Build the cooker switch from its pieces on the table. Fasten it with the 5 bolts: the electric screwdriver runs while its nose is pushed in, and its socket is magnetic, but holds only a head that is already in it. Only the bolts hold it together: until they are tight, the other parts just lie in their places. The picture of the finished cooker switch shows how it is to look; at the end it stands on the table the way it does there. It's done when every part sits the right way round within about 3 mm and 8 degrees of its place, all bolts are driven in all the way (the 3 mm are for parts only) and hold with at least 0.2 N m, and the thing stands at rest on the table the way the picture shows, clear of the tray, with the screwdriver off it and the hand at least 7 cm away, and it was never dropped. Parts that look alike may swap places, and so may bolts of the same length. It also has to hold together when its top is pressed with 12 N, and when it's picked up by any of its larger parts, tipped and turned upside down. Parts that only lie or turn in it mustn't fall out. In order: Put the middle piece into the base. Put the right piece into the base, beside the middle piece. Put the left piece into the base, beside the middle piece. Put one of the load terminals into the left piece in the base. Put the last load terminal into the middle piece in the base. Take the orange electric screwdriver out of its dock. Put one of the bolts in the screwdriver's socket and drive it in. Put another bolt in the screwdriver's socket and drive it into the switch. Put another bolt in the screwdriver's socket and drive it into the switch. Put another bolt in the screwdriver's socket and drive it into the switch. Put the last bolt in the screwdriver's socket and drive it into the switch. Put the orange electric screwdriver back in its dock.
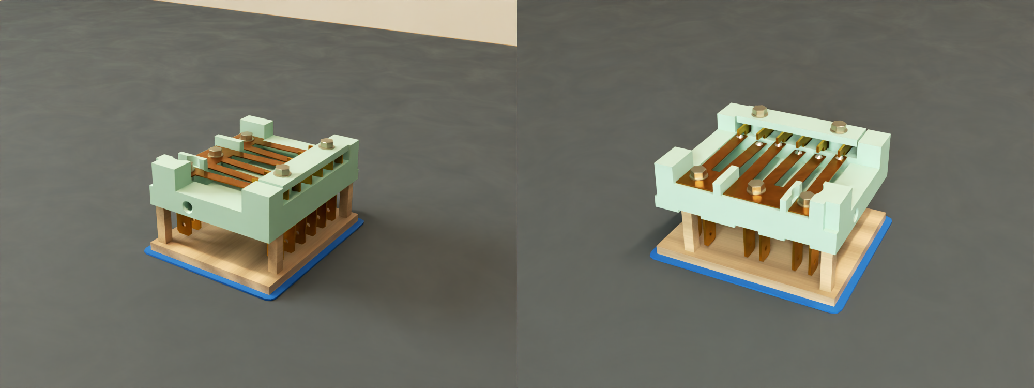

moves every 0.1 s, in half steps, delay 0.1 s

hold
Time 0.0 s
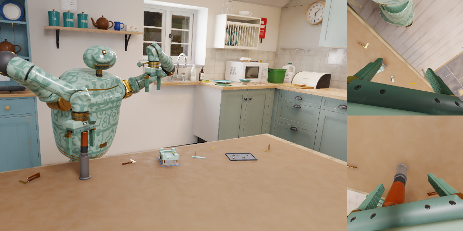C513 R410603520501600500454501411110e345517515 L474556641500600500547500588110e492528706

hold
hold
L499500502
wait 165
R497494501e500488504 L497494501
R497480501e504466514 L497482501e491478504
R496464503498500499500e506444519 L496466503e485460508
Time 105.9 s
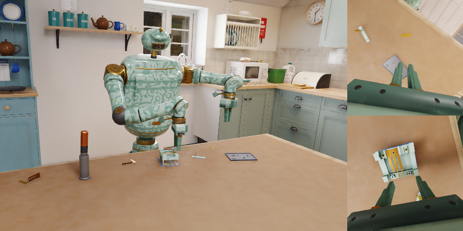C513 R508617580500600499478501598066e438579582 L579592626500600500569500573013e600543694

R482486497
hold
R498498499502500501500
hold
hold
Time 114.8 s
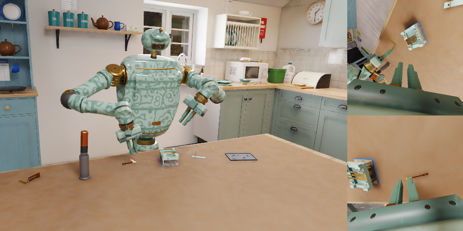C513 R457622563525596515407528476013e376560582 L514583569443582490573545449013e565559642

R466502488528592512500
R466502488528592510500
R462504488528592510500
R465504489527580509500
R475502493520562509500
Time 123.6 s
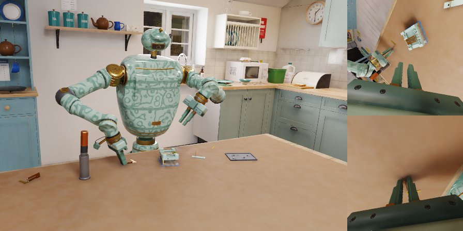C513 R447634561530594517439506579000e370560586 L514583569443582490574545449013e565559642

hold
hold
hold
hold
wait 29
L498500504
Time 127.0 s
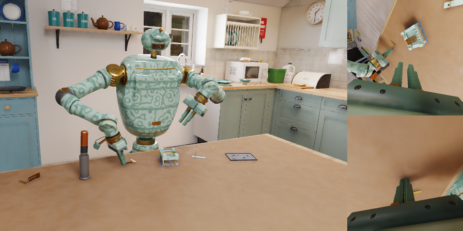C513 R447634561530594517439506579000e370560586 L514583569443582490574545449013e565559642

R499494502 L493512512505496493500
R497486501 L484530522511490485500
R498468499 L472546534515482476500
R500452500499498497500 L467558542517480470500
R514438504497494492500 L469558532513484475500e486514496
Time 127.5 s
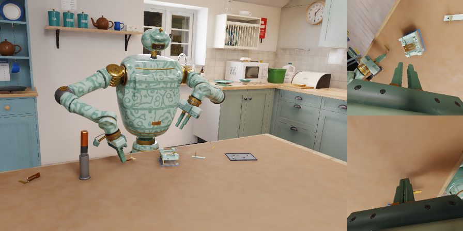C513 R447628561530594516438506579000e369557586 L509593576458591493585536463013e565559642

R533430505494488484500 L474554519509490484500
R560438508488476471500 L483540510505494493500
R582450511481464457500 L491528505
R596466515473460447500 L495514502
R602478516467458440500
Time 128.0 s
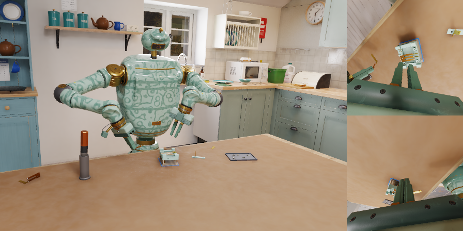C513 R464613563554583514428537558000e369557586 L504603578465594495590532469013e562564642

R604484516461460440500
R602486516456464440500
R604488516452468438500
R601488517451472442500
R583488514458480451500
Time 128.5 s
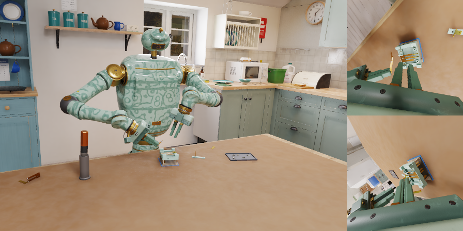C513 R492609568587548512451586510000e377574588 L504603578465594495590532469013e562564642

R559490510467490464500
R531494504481496479500
R512498503
R502500501
hold
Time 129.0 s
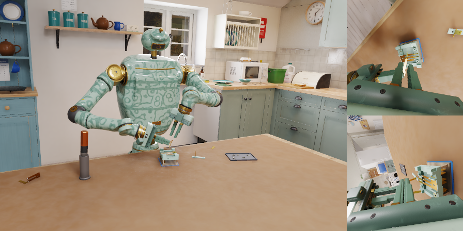C513 R500608569593534510466594494000e382583591 L504603578465594495590532469013e562564642

hold
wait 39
L498506499500498500500
L496514498500496500500
L494518498503494499500
L494518498
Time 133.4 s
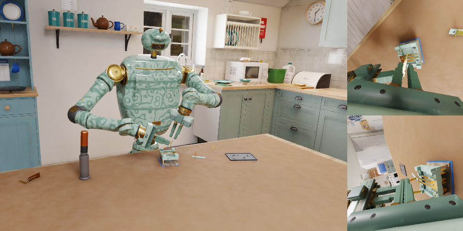C513 R500608569593534510466594494000e382583591 L503606578466594495591532472013e561565642

L494516498500498500500
L496514498
L497508501
L497504501
hold
